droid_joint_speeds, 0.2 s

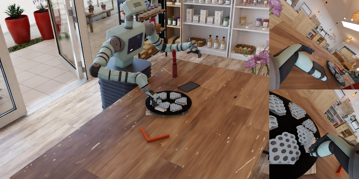R joints 39 80 -41 108 66 -59 64, 533 -365 47, 1 0 -100, 100 0 1, 0, tips 7 33 105, 19 44 106, 6 37 62. L joints 9 40 16 101 134 -69 43, 476 296 155, 0 -100 -3, -100 0 10, 81, tips 13 10 103, 18 -88 105, 4 -90 106. Torso joints 185. Base. Camera 1387 -1623 1007, -55 68 -48, 80 60 -7

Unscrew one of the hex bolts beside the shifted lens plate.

[0.00, 0.01, 0.00, 0.02, -0.01, -0.01, 0.01, 1.00, -0.002, -0.016, 0.000, -0.002, 0.011, 0.001, 0.000, 0.000, 0.000, -0.01, 0.00, 0.01, 0.00, 0.01, 0.00, 0.00, 0.00, 0.000, 0.000, 0.000, 0.000, 0.000, 0.000, 0.000, 0.000, 0.000, 0.000, 0.000, 0.000, 0.00]
